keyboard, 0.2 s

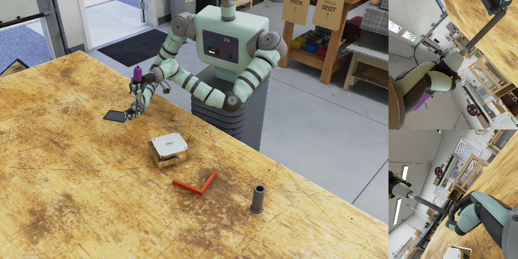R -248 877 1235, 54 -27 -80, -83 0 -56, 0, tips 15 33 90, 16 43 91, 6 36 59. L -240 724 1179, -26 9 -96, 96 9 -25, 0, tips 30 -55 86, 16 -30 59, 4 -29 59. Base. Camera 1026, 0 61 79, 100 0 0

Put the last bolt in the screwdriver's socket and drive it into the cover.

L> f2
